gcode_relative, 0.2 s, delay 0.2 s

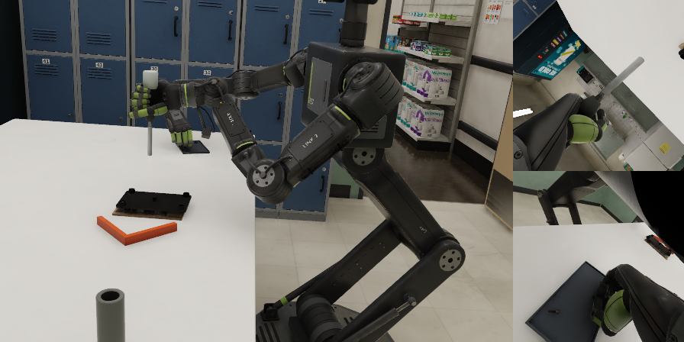R 409 -466 5, -17 -5 -98, -29 96 0, 0, tips 18 36 106, 19 58 108, 6 43 74, -10 40 66, -21 39 59. L 595 9 243, 86 51 -5, -49 85 18, 0, tips 35 -63 103, 20 -37 69, 5 -36 69, -9 -31 66, -22 -29 64. Base. Camera 553 1269 507, -22 -92 -31, -98 21 7

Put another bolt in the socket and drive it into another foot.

T1 G91 G1 X0.0 Y0.0 Z0.0 A0.0 B0.0 C0.0 S0.0
T2 G91 G1 X-25.2 Y-26.8 Z21.4 A-0.1 B0.1 C-1.9 S0.0
